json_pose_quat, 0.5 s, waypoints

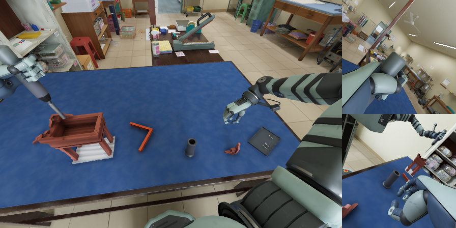R 364 -405 893, -19 24 -95, 19 96 20, 4, tips 15 27 91, 15 52 92, 6 37 62, -8 34 56. L 515 133 1197, -23 -97 8, -97 23 -4, 0, tips 29 -54 86, 17 -30 59, 5 -30 58, -8 -27 53. Base. Head -23 48. Camera 127 -31 1360, 62 -26 -74, -38 -92 0
{"right": {"position": [0.364, -0.405, 0.893], "rotation": [0.105, -0.082, -0.985, -0.113], "gripper": 0.004, "thumb": [0.015, 0.027, 0.091], "index": [0.015, 0.052, 0.092], "middle": [0.006, 0.037, 0.062], "ring": [-0.008, 0.034, 0.056]}, "left": {"position": [0.515, 0.133, 1.197], "rotation": [0.566, 0.410, -0.542, 0.467], "gripper": 0.000, "thumb": [0.029, -0.054, 0.086], "index": [0.017, -0.030, 0.059], "middle": [0.005, -0.030, 0.058], "ring": [-0.008, -0.027, 0.053]}, "base": [0.000, 0.000, 0.000], "head": [-0.394, 0.837]}

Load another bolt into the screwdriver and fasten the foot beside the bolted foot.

{"right": {"position": [0.308, -0.502, 0.856], "rotation": [0.070, 0.031, -0.997, -0.032], "thumb": [0.015, 0.028, 0.090], "index": [0.015, 0.051, 0.091], "ring": [-0.008, 0.034, 0.055]}, "left": {"position": [0.514, 0.133, 1.197], "rotation": [0.564, 0.410, -0.544, 0.467], "thumb": [0.029, -0.055, 0.085], "index": [0.018, -0.038, 0.047], "middle": [0.005, -0.039, 0.047], "ring": [-0.009, -0.038, 0.045]}, "head": [-0.392, 0.837]}
